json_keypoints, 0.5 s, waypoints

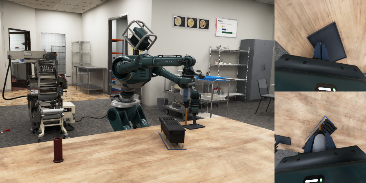R 616 -385 276, 0 0 -100, 0 -100 0, 35. L 515 66 24, 4 1 -100, 36 -93 1, 2. Base. Camera 1100 -1676 502, -53 84 -14, 84 54 2
{"right": {"points": [616.1, -384.8, 395.9, 615.6, -357.9, 275.8, 615.7, -412.5, 275.9]}, "left": {"points": [510.6, 64.5, 144.1, 519.4, 55.3, 24.2, 511.5, 75.8, 24.1]}, "base": [0.0, 0.0, 0.000]}

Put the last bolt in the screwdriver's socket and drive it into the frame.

{"right": {"points": [603.4, -278.7, 418.5, 602.9, -269.2, 298.5, 602.9, -289.2, 298.6]}, "left": {"points": [475.1, -12.2, 167.8, 539.2, -25.3, 66.5, 538.9, -1.1, 66.1]}, "base": [-0.1, -0.3, 0.000]}
